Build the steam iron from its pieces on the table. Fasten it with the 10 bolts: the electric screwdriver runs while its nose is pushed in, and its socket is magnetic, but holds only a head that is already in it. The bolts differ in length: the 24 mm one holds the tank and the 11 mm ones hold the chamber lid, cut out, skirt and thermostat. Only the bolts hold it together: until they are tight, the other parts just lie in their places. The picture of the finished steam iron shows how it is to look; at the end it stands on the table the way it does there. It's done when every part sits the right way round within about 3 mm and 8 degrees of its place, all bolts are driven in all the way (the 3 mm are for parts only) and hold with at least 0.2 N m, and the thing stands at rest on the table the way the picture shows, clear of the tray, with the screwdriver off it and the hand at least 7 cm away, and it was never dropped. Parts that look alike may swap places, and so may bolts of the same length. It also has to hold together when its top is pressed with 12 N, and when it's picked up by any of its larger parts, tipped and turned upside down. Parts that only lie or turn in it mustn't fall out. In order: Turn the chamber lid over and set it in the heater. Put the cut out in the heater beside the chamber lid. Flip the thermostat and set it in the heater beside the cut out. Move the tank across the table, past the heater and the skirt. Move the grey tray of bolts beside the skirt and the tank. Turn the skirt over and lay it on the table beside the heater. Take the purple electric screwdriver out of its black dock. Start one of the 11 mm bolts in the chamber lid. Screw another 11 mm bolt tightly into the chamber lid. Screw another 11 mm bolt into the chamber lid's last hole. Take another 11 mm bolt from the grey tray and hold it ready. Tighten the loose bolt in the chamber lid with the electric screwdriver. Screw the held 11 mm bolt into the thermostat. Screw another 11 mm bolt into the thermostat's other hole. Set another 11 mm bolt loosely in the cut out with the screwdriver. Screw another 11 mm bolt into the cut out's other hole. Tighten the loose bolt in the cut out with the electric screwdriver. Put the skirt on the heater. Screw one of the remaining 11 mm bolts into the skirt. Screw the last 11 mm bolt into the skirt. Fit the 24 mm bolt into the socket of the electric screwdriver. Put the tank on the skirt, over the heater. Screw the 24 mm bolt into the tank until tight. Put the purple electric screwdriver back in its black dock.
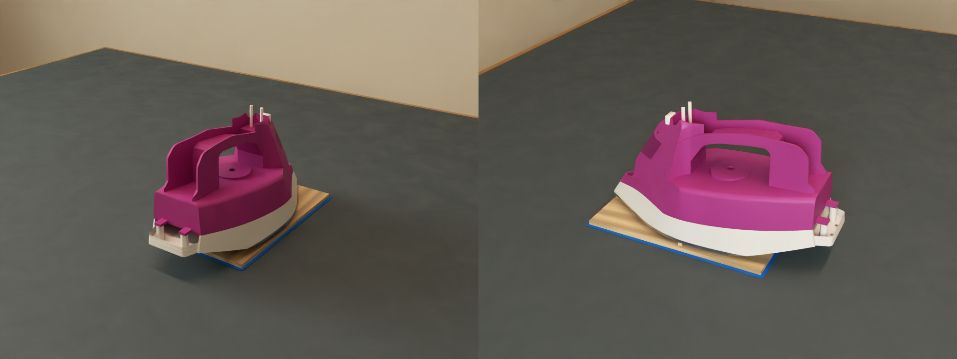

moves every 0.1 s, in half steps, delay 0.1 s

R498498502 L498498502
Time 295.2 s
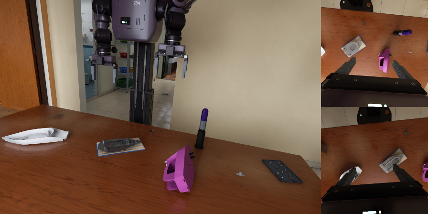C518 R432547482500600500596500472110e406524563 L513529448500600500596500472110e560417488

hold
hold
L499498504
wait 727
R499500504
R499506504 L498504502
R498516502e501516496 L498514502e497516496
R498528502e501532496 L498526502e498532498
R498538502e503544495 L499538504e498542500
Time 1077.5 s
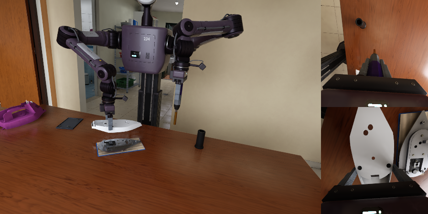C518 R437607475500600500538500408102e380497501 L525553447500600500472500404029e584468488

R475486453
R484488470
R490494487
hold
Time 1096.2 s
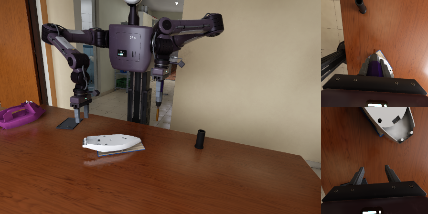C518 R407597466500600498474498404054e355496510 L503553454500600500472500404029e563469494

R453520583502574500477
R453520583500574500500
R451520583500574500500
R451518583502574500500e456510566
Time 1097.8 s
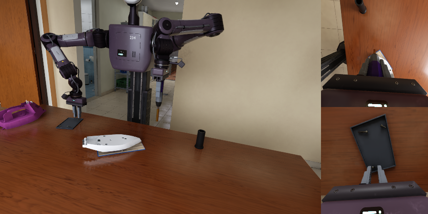C518 R379615514499600500402499522018e329507553 L504553454500600500472500404029e563468494

hold
hold
hold
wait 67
R500504502500498498500
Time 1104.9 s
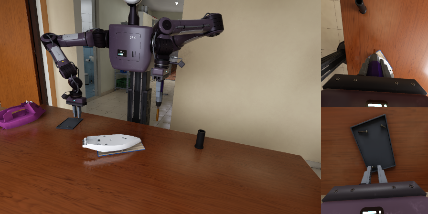C518 R379615514499600500402499522018e329507553 L504553454500600500472500404029e563468494

R500516502500494498500
R501524504500492500500
R503522504500494500500
R502514502500498500497
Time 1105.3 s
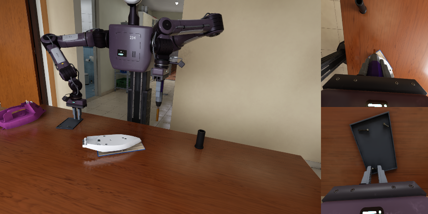C518 R379619515500600500402500518018e329508553 L503553454500600500472500404029e563468494

R500506502500500500496e503498492
R500500502500500500509
hold
R500500502500500500497
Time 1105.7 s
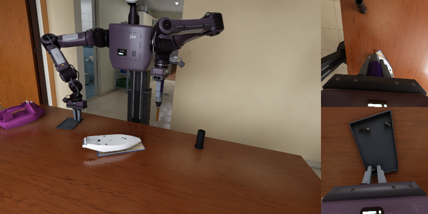C518 R379620514500600500402500517014e330508551 L503553454500600500472500404029e563468494

hold
hold
hold
hold
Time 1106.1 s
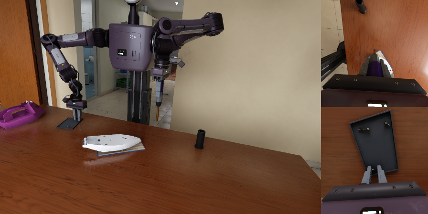C518 R379620514500600500402500517015e330508551 L503553454500600500472500404029e563468494

hold
hold
hold
R500500502500500500496
R500500502500500500509
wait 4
R498498498
R494496489
R494496483
R496500482498500500514
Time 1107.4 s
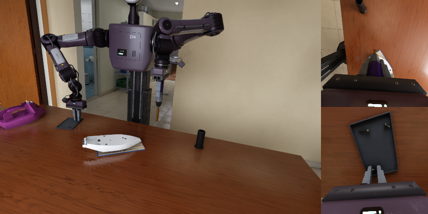C518 R379620513500600501402500517014e330508551 L504553454500600500472500404029e563468494

R498502488498500500504
R500500498
R498490502500494500500
R498478502500486500500
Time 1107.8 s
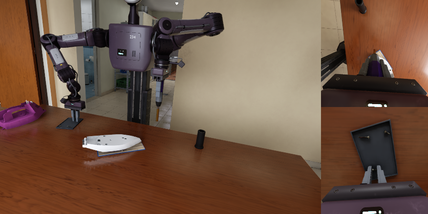C518 R378620510500600500402500517014e330508550 L504553454500600500472500404029e563468494

R498476502500468500497
R497486504500442500500
R497496504500426500500
R496496503500420500509
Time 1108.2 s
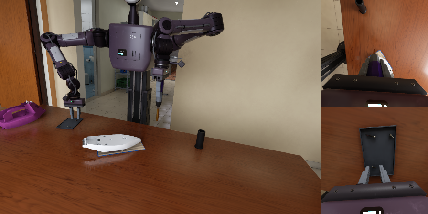C518 R378616511500600500400500491028e329506551 L504553454500600500472500404029e563468494

R497496504500418500500e501488492
R497496504500418500497
R497496504500420500496
R497498504500424500509
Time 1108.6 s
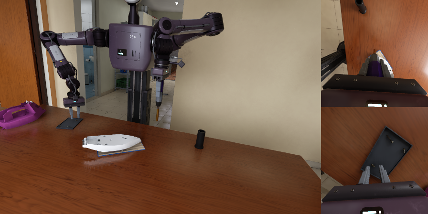C518 R377615511500600500424500435027e329504550 L503553454500600500472500404029e563468494

R497498504500438500500
R499498504500454500500
R498498502498474500497
hold
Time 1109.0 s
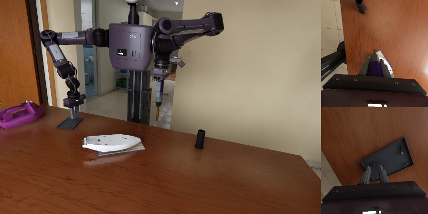C518 R376615511499600500462500407023e329503550 L503553454500600500472500404029e563468494

R500498502500498500500
R500498502500500500496
R500498502500500500509
R500500502500500500497
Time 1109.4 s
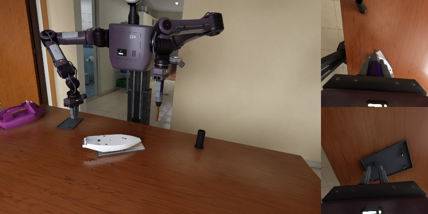C518 R376615511499600500466499406019e329503551 L503553454500600500472500404029e563468494

hold
hold
R500498502
R500498502500500500497
hold
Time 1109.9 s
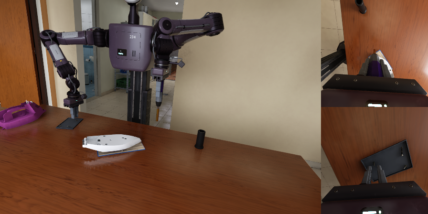C518 R376615511499600500466500406016e329503550 L503553454500600500472500404029e563468494

R500500502500500500497
hold
R500498502500500500497
hold
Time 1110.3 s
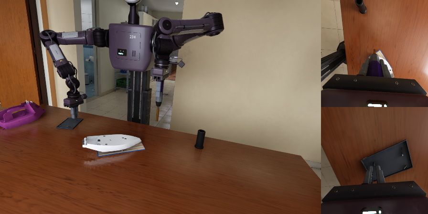C518 R376615511499600500466500406010e329503550 L503553454500600500472500404029e563468494

R500498502500500500505
hold
hold
hold
hold
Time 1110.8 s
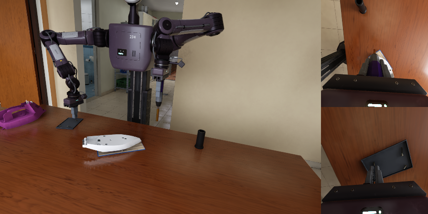C518 R376615511499600500466500406005e329503550 L504553454500600500472500404029e563468494

hold
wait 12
R500508502
R500520502498496498500e504504487
R500524502
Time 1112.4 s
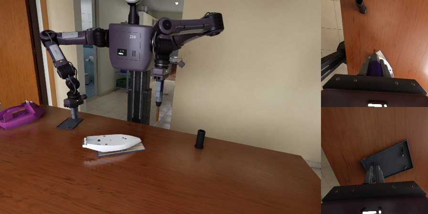C518 R376616511500600500467500406008e329503550 L504553454500600500472500404029e563468494

R500518502
R500510502
hold
hold
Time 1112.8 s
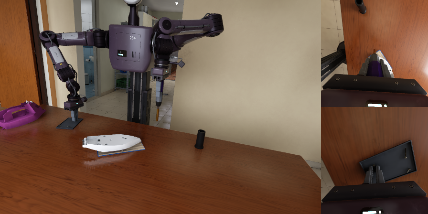C518 R376620511500600499468499405008e330504548 L504553454500600500472500404029e563469494

R500500502500500500492
hold
hold
hold
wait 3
